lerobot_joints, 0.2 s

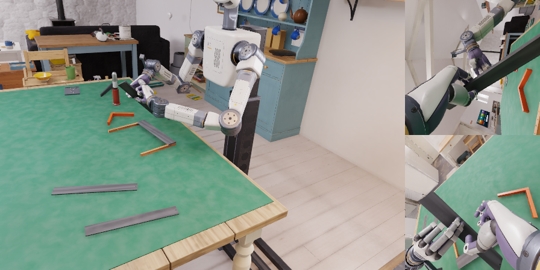R joints 6 26 -10 128 39 -70 91, 504 -115 192, 22 89 -39, 81 -39 -43, 33, tips 15 14 109, 15 80 110, 6 43 74, -10 40 66, -21 39 60. L joints 39 28 -56 93 137 -35 -134, 529 -78 200, 52 -78 -36, 52 62 -59, 0, tips 17 -43 122, 24 -57 125, 6 -58 125, -10 -43 56, -22 -42 51. Torso joints 697. Base. Camera 991 1264 733, -48 -74 -46, -85 52 6
{"right_j1.pos": 6.1, "right_j2.pos": 26.1, "right_j3.pos": -10.0, "right_j4.pos": 127.6, "right_j5.pos": 39.3, "right_j6.pos": -69.9, "right_j7.pos": 91.2, "right_grip.pos": 34, "right_thumb_x.pos": 15.3, "right_thumb_y.pos": 13.7, "right_thumb_z.pos": 109.5, "right_index_x.pos": 15.3, "right_index_y.pos": 79.9, "right_index_z.pos": 110.2, "right_middle_x.pos": 6.2, "right_middle_y.pos": 43.4, "right_middle_z.pos": 74.0, "right_ring_x.pos": -10.1, "right_ring_y.pos": 40.4, "right_ring_z.pos": 66.0, "right_little_x.pos": -21.3, "right_little_y.pos": 38.9, "right_little_z.pos": 59.7, "left_j1.pos": 38.9, "left_j2.pos": 28.3, "left_j3.pos": -55.8, "left_j4.pos": 93.0, "left_j5.pos": 137.2, "left_j6.pos": -35.0, "left_j7.pos": -133.8, "left_grip.pos": 0, "left_thumb_x.pos": 16.8, "left_thumb_y.pos": -43.1, "left_thumb_z.pos": 121.9, "left_index_x.pos": 23.9, "left_index_y.pos": -57.4, "left_index_z.pos": 124.9, "left_middle_x.pos": 6.4, "left_middle_y.pos": -57.8, "left_middle_z.pos": 124.9, "left_ring_x.pos": -10.1, "left_ring_y.pos": -42.7, "left_ring_z.pos": 56.3, "left_little_x.pos": -22.1, "left_little_y.pos": -41.8, "left_little_z.pos": 50.8, "t1.pos": 697.2, "forward.pos": 0.0, "left.pos": 0.0, "turn_left.pos": 0.0}

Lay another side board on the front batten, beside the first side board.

{"right_j1.pos": 3.5, "right_j2.pos": 22.3, "right_j3.pos": -10.0, "right_j4.pos": 130.4, "right_j5.pos": 33.7, "right_j6.pos": -73.2, "right_j7.pos": 99.0, "right_grip.pos": 34, "right_thumb_x.pos": 15.4, "right_thumb_y.pos": 13.6, "right_thumb_z.pos": 109.4, "right_index_x.pos": 15.4, "right_index_y.pos": 80.2, "right_index_z.pos": 109.9, "right_middle_x.pos": 6.3, "right_middle_y.pos": 43.4, "right_middle_z.pos": 74.5, "right_ring_x.pos": -10.1, "right_ring_y.pos": 40.0, "right_ring_z.pos": 66.0, "right_little_x.pos": -20.8, "right_little_y.pos": 38.9, "right_little_z.pos": 59.7, "left_j1.pos": 38.9, "left_j2.pos": 28.4, "left_j3.pos": -55.8, "left_j4.pos": 93.0, "left_j5.pos": 137.2, "left_j6.pos": -35.1, "left_j7.pos": -133.8, "left_grip.pos": 0, "left_thumb_x.pos": 18.0, "left_thumb_y.pos": -62.3, "left_thumb_z.pos": 112.5, "left_index_x.pos": 21.5, "left_index_y.pos": -46.4, "left_index_z.pos": 120.5, "left_middle_x.pos": 5.8, "left_middle_y.pos": -49.4, "left_middle_z.pos": 121.3, "left_ring_x.pos": -10.3, "left_ring_y.pos": -42.3, "left_ring_z.pos": 56.7, "left_little_x.pos": -21.8, "left_little_y.pos": -41.8, "left_little_z.pos": 50.7, "t1.pos": 697.2, "forward.pos": 0.0, "left.pos": -0.3, "turn_left.pos": 0.0}
